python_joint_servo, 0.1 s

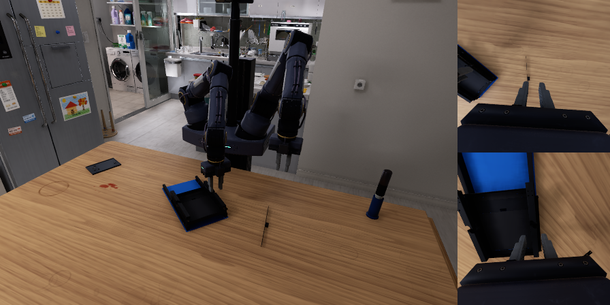R joints -58 78 -40 72 30 54 -30, 474 130 96, 1 0 -100, -77 63 -1, 31. L joints 15 21 -6 98 -20 57 -8, 433 381 229, -1 -1 -100, -3 100 -1, 21. Torso joints 551. Base. Camera 1300 502 723, -83 -32 -46, -37 93 3
right.servo_j([-1.012, 1.362, -0.692, 1.250, 0.526, 0.934, -0.516])
right.gripper.move(0.031)
left.servo_j([0.258, 0.364, -0.099, 1.708, -0.354, 0.987, -0.133])
left.gripper.move(0.021)
torso.move(0.551)
base.move(0.000, 0.000, 0.000)

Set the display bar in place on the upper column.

right.servo_j([-1.027, 1.268, -0.711, 1.334, 0.500, 0.946, -0.539])
left.servo_j([0.243, 0.505, -0.104, 1.625, -0.349, 0.928, -0.067])
